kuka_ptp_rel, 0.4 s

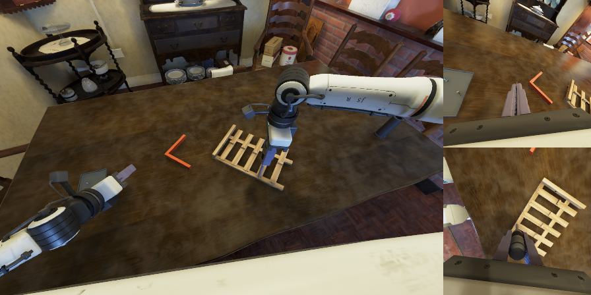R joints 84 46 -94 108 -96 83 -14, 431 -194 147, 0 0 -100, 97 -23 0, 29. L joints 1 66 -41 127 -8 -42 -74, 468 266 103, 81 -15 -56, 17 -87 47, 2. Torso joints 403. Base. Head -7 53. Camera 143 -9 604, 60 -8 -79, -13 -99 0

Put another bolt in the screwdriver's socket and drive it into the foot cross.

R: PTP_REL {A1 -0.08, A2 0.09, A3 -0.04, A4 0.01, A5 -0.08, A6 -0.09, A7 -0.06}
R: GRIP(0.0)
L: PTP_REL {A1 -2.95, A2 -4.83, A3 0.53, A4 -6.03, A5 -23.37, A6 20.58, A7 -2.76}
L: GRIP(0.0)
